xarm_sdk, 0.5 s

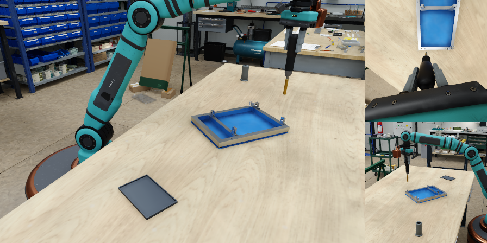R 861 129 316, -1 -1 -100, -82 57 0, 35. Base. Camera 826 -944 518, -30 85 -44, 94 33 0
arm.set_servo_cartesian([860.9, 129.1, 316.0, 179.8, -0.8, -124.8])
arm.set_gripper_position(269)
base.move(0.0, 0.0, 0.0)

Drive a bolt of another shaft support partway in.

arm.set_servo_cartesian([865.2, 123.7, 249.8, 180.0, -0.8, -124.7])
arm.set_gripper_position(0)
